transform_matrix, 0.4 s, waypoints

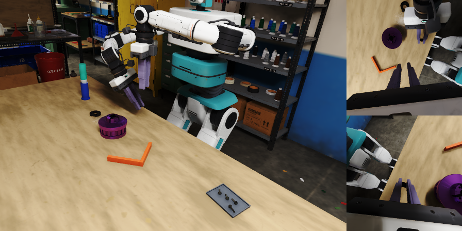R 388 -30 830, -33 38 -86, 93 27 -24, 16. L 451 89 984, 0 0 -100, -90 -44 0, 21. Base. Camera 1010 854 1337, -61 -64 -46, -74 67 6
right matrix: -0.144 0.931 -0.334 0.388 0.884 0.273 0.381 -0.030 0.446 -0.240 -0.862 0.830; gripper: 0.016
left matrix: 0.437 -0.900 0.004 0.451 -0.900 -0.437 0.000 0.089 0.002 -0.004 -1.000 0.984; gripper: 0.021
base: 0.000 0.000 0.000

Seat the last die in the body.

right matrix: 0.188 0.903 -0.386 0.395 0.802 0.086 0.591 -0.027 0.567 -0.421 -0.708 0.847; gripper: 0.009
left matrix: 0.843 -0.537 0.007 0.434 -0.537 -0.843 -0.003 0.016 0.007 -0.001 -1.000 1.003
